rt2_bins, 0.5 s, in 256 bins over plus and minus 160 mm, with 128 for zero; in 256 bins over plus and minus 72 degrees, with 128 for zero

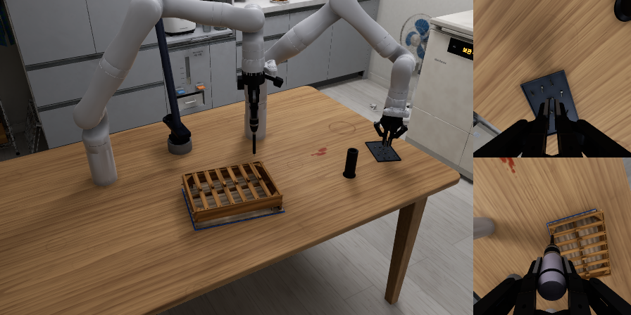R 335 157 290, 0 2 -100, 88 -48 -1, 31. L 461 692 75, 0 -3 -100, -67 -74 2, 7. Camera 1466 -515 955, -74 39 -55, 48 88 -1

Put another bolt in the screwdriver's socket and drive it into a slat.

0 124 122 108 127 128 127 191 135 138 104 129 129 131 229
